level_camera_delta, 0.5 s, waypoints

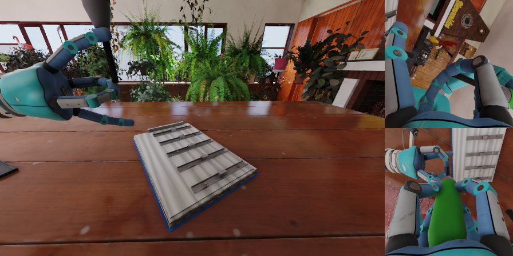R -130 -103 230, 0 100 1, 96 0 -29, 26, tips 0 -20 122, 20 0 122, 0 19 122, -21 0 122. L -128 32 233, 92 -2 40, -39 -25 89, 0, tips 0 5 111, 75 0 122, 0 -6 111, -76 0 121. Base. Head -24 25. Camera 219, 0 42 91, 100 0 0

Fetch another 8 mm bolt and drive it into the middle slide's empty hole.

R500499499500500500486t501530480i460500466m504461469r538500468 L500497501500500500500t500494495i500500500m500510492r500500500 B500500500 E499500
